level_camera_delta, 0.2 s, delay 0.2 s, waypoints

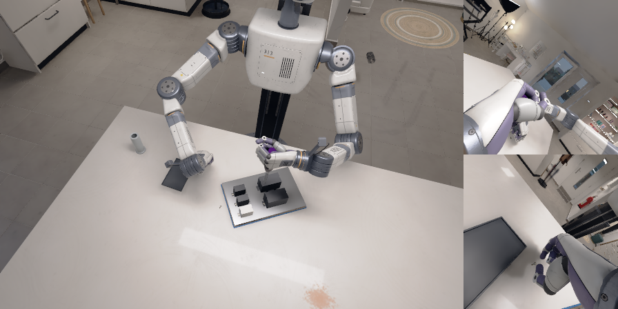R -109 1002 607, 11 99 2, 10 -3 99, 4, tips 18 33 106, 18 61 108, 7 43 74, -10 40 66, -21 39 60. L 98 692 528, -69 0 73, 72 13 68, 0, tips 36 -65 102, 20 -37 69, 6 -35 70, -9 -30 67, -21 -28 67. Base. Camera 1784, 2 83 56, 100 -2 0

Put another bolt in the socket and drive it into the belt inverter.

R500517500500501501504t500497500i500503500m500500500r500500500l500500500 L500500500499500499500t498497499i501493487m500492487r499487483l498488480 B500499500
